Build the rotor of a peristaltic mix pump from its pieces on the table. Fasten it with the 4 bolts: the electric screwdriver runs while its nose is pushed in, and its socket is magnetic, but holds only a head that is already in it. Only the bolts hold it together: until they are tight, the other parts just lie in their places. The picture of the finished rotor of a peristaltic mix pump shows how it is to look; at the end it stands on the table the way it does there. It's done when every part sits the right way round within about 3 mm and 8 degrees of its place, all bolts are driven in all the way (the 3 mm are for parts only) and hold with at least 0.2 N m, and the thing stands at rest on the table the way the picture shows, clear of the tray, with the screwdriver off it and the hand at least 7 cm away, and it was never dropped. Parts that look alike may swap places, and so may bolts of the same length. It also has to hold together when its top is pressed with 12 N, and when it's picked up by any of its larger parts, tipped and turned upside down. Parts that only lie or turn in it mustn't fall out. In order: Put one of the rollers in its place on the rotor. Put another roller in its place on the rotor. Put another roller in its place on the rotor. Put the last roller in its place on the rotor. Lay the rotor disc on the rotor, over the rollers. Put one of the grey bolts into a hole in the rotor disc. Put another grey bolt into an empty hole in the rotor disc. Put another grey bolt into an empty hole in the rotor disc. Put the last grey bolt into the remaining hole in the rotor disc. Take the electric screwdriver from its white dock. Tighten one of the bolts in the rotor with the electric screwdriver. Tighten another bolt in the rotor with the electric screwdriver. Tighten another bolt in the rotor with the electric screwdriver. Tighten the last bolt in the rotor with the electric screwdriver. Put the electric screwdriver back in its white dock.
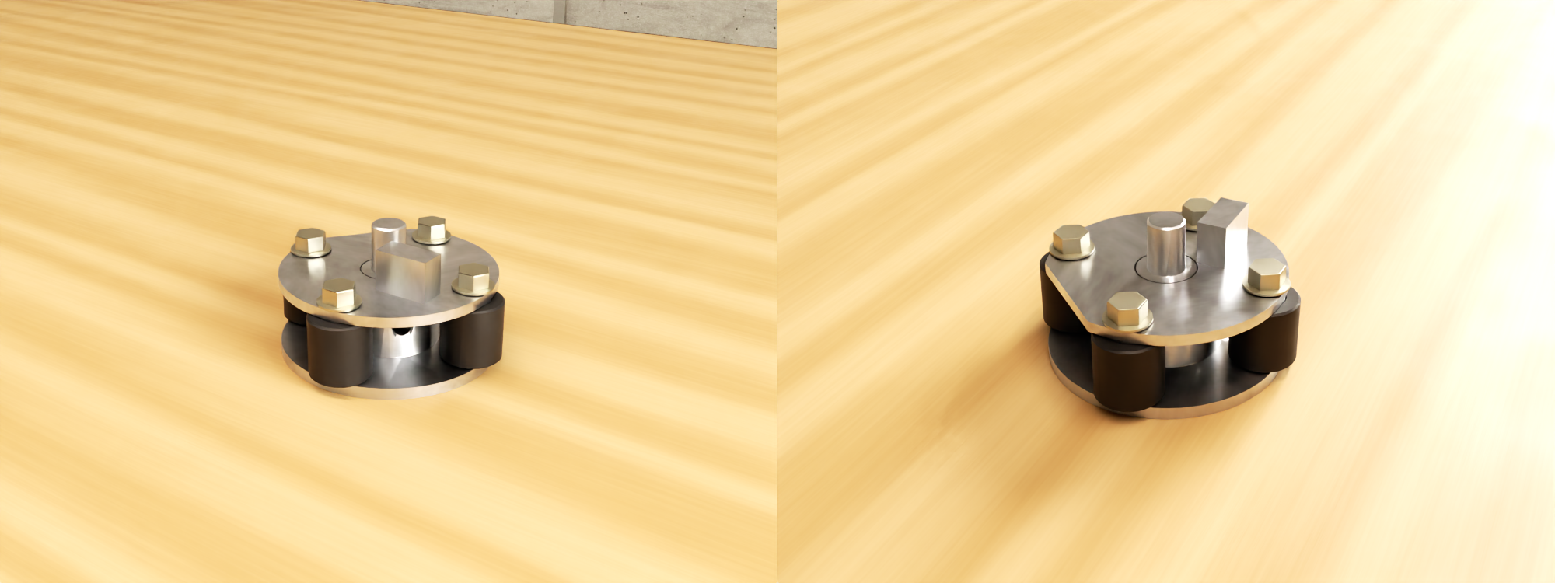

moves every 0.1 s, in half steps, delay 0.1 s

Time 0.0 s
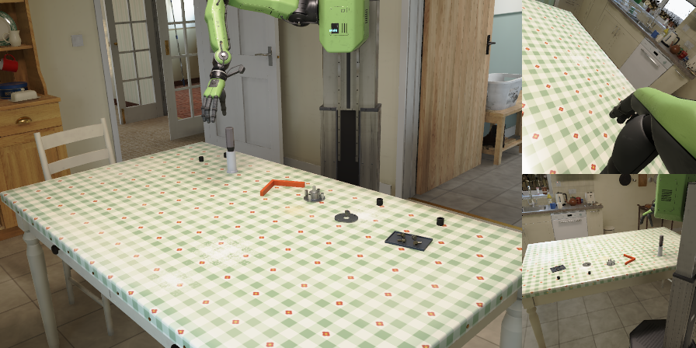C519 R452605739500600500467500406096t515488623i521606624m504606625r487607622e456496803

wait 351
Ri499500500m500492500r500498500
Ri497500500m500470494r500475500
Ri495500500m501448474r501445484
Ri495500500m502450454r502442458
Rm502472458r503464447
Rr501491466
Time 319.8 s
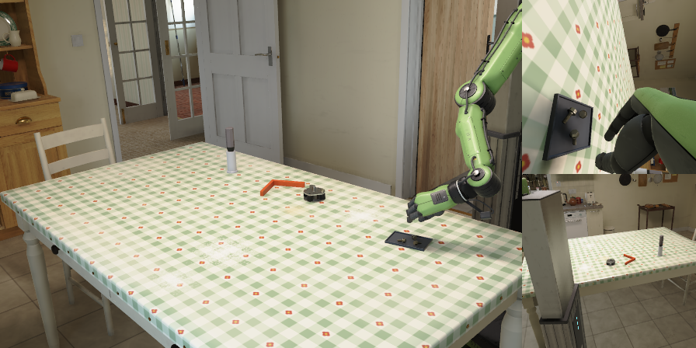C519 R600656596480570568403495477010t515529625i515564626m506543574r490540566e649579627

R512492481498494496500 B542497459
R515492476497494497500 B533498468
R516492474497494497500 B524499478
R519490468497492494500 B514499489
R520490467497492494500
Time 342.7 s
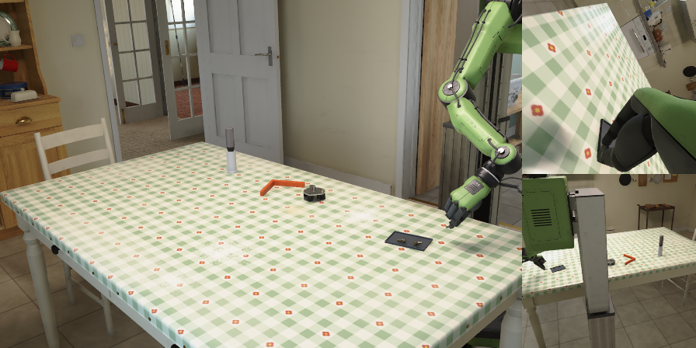C519 R622656588472590533418496442000t515535625i516555626m507544567r490542560e642580652

R461508532499508507500 B490500453
R463508531499508507500 B488500444
R467508529500508506500 B486500436
R474508528500506506500 B485501430
R477506527499506504500 B484501424
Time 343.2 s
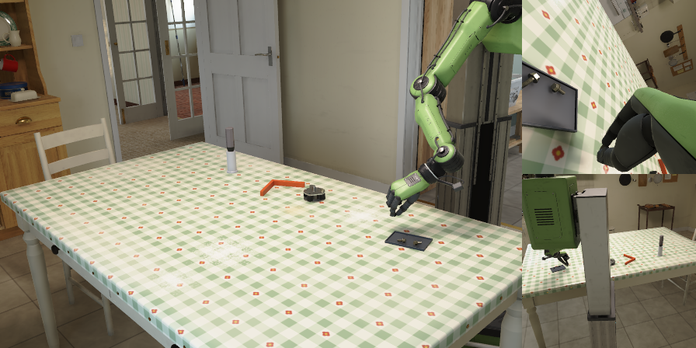C519 R587659621477589540406491466000t515535625i516555626m507544567r490542560e626579674

R481504526499506504500 B484501421
R489502520500504503500 B483501420
R495502514 B483501419
B483501419
B484501422
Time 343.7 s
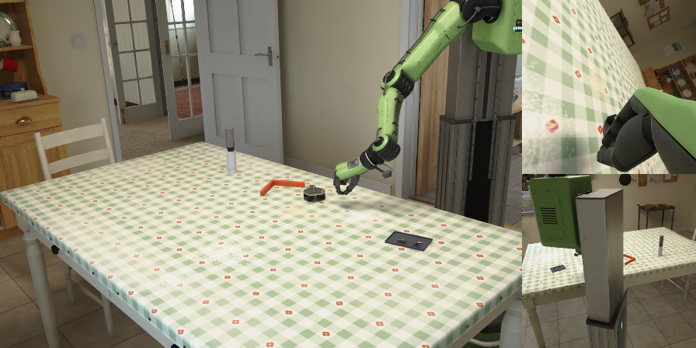C519 R557660676488588546401488498000t515535625i516555626m507544567r490542560e611578712

R503496494 B484501426
R505494486500498500500 B486501432
R508494477499496499500 B487501439
R508494472500494497500 B489501448
R508492463498494496500 B491500457
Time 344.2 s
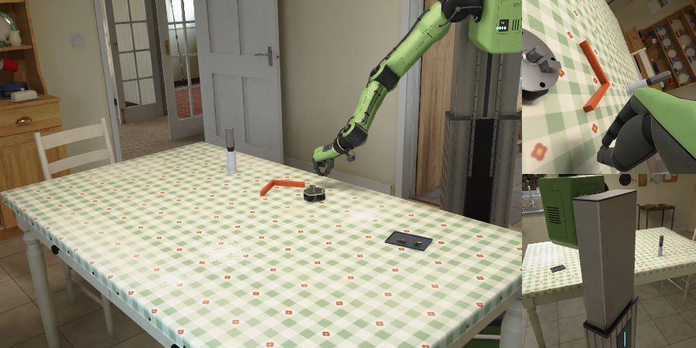C519 R548660724501588547403488523000t515535625i516555626m507544567r490542560e609578746

R507490457497494497500 B493500468
R506490453496492496500 B495500479
R504490452497492494500 B497500489
R504490452497492494500
R505492457496492496500
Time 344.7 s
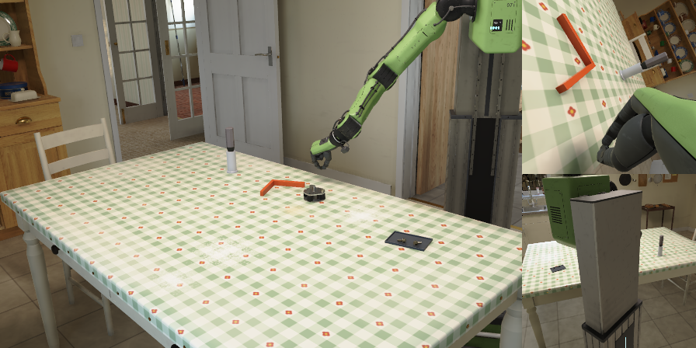C519 R548657734506590544404493527000t515535625i516555626m507544567r490542560e610579757

R505494472497494497500
R502496486
hold
R501500499
hold
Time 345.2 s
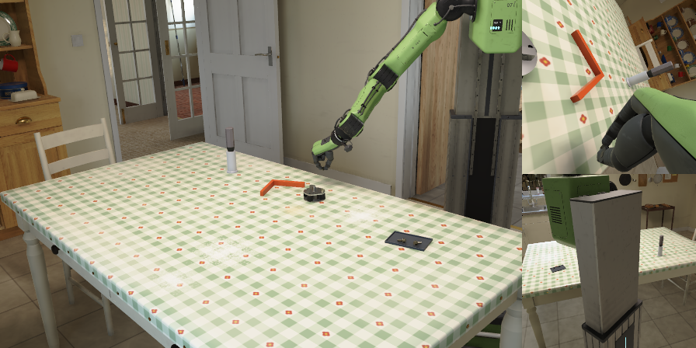C519 R549656728506590543403496523000t515535625i516555626m507544567r490542560e610580755

R500500500
hold
hold
Rt501507498
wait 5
R497496489496502502500
R490488476492504506500
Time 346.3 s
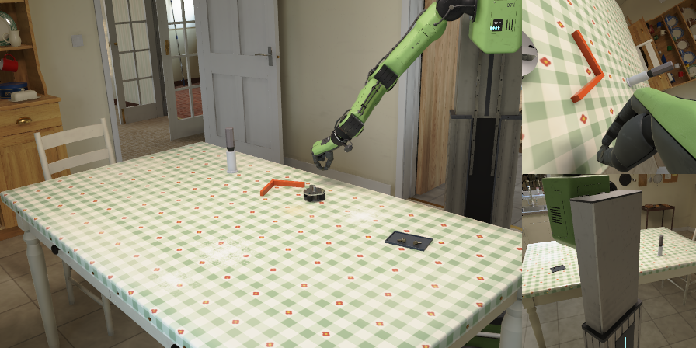C519 R549656727506590542403496524000t516535625i516555626m507544567r490542560e610580754

R483486459485506507500
R477486445479508510500
R476488436473510511500
R474488434472510512500
R476486436471510511500
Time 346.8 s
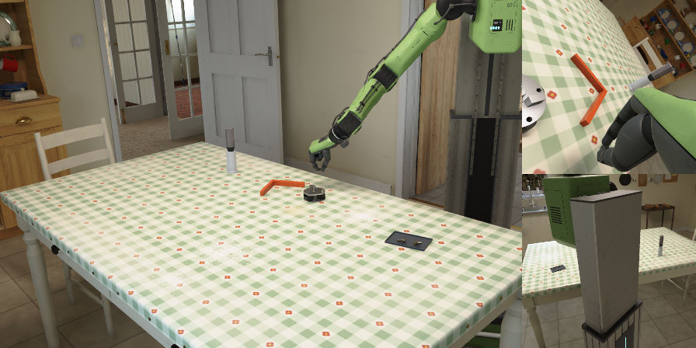C519 R544653715502596527405493531000t516535625i516555626m507544567r490542560e609579749

R477484437471510511500
R480484437471510511500
R481486438469510509500
R486494442470510508500
R492502448472510506500
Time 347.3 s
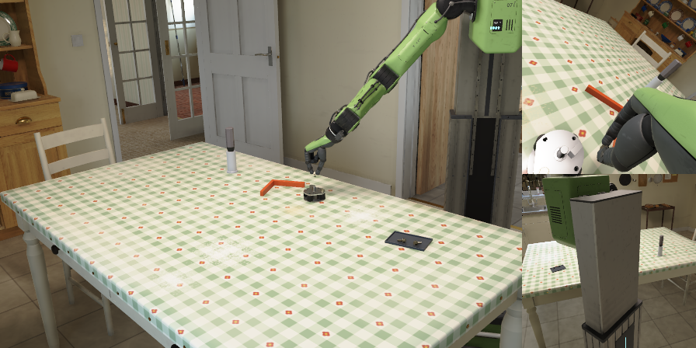C519 R538650697494600500409494542000t516535625i516555626m507544567r490542560e608579742

R495506462477508503500
R498506473484504502500
R500504486492502500500
hold
hold
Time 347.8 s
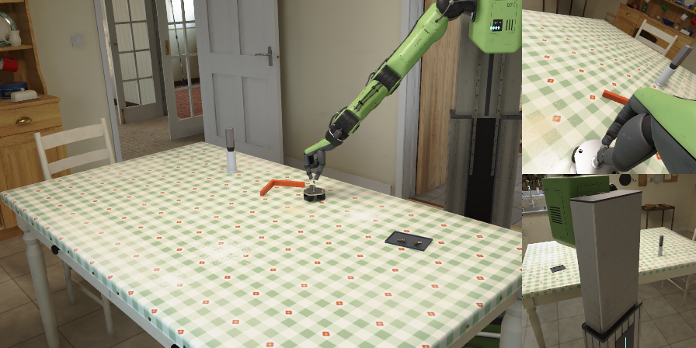C519 R536651687490598483412500548000t516535625i516555626m507544567r490542560e609580737

hold
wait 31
R499500499
R494502492500496500500
R490504485500488500500
R485504478500482500500i500495498
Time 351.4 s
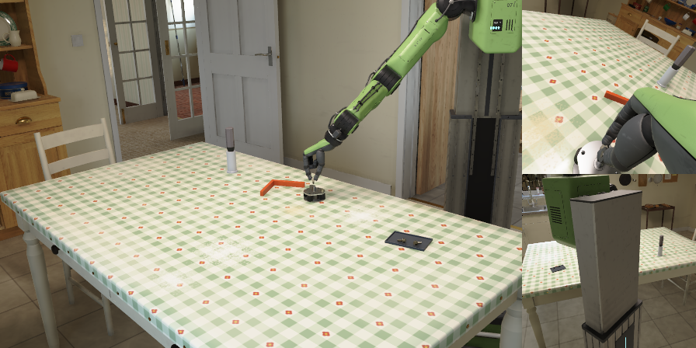C519 R535651685491598483410500544000t516535625i516555626m507544567r490542560e608579735

R482506472500480500500
R484506474500480500500
R488508480501482501500
R494512489500486500500
R498516496500490500500
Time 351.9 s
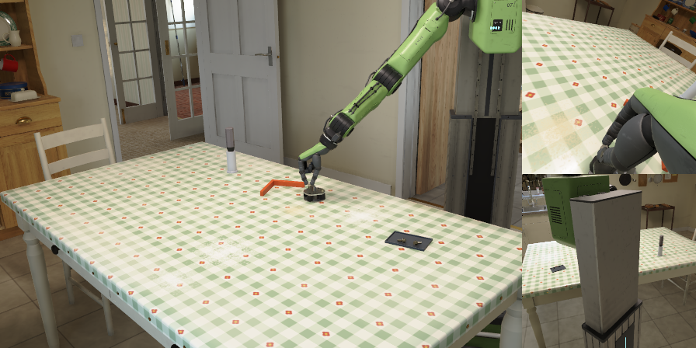C519 R531653679494598482404500529000t516535625i516556626m507544567r490542560e608578729

R500518500500490500500
R501516501500492500500
R501508501500496500500
R500502500
hold
